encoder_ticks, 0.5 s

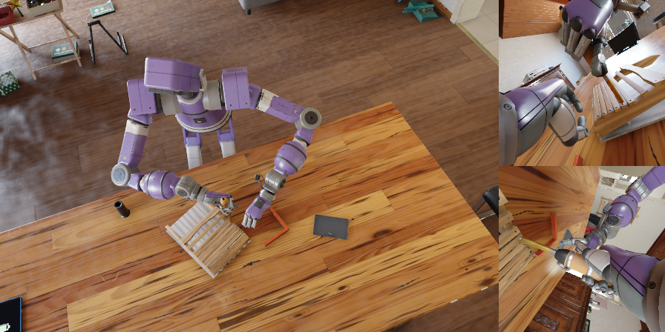R joints 78 28 -67 109 45 -32 -66, 529 114 967, 85 39 -36, -43 90 -5, 0, tips 66 96 78, 21 31 75, 5 28 62, -11 27 53. L joints 61 66 -59 111 59 -14 5, 518 176 867, 34 -29 -89, -68 57 -45, 3, tips 17 -34 106, 19 -60 108, 6 -44 74, -10 -40 66. Torso joints 420. Base. Camera 1203 229 2397, -54 -2 -84, 8 99 -7
2935,2362,1284,3293,2562,1681,1300,0,66,96,78,21,31,75,5,28,62,-11,27,53,2746,2803,1377,3307,2721,1893,2103,3,17,-34,106,19,-60,108,6,-44,74,-10,-40,66,420,0,0,2048

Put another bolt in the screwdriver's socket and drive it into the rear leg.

2935,2369,1283,3289,2577,1693,1296,0,64,95,80,21,31,69,6,30,59,-11,30,50,2746,2803,1376,3306,2722,1893,2102,3,17,-34,106,19,-60,108,6,-44,74,-10,-40,65,420,0,0,2048
